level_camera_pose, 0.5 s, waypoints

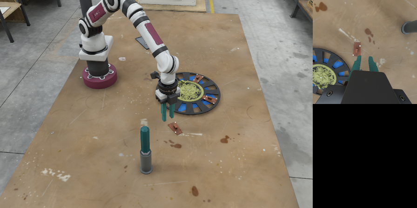R 47 714 679, 3 100 -1, -87 2 -50, 23. Camera 1563, 0 69 72, 100 0 0
R512679420503600499413502450023

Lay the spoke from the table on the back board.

R524685418500600500411500454023
